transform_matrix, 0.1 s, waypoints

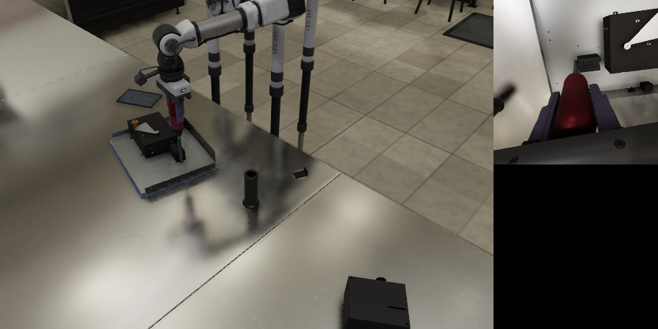R 696 161 194, 0 -2 -100, -33 -94 2, 35. Base. Camera 1422 892 856, -64 -43 -64, -56 83 0
matrix: 0.944 -0.330 -0.003 0.696 -0.330 -0.944 -0.023 0.161 0.005 0.023 -1.000 0.194; gripper: 0.035
base: 0.000 0.000 0.000

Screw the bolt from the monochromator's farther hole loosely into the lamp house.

matrix: 0.943 -0.334 -0.002 0.696 -0.334 -0.942 -0.023 0.161 0.005 0.022 -1.000 0.188; gripper: 0.025
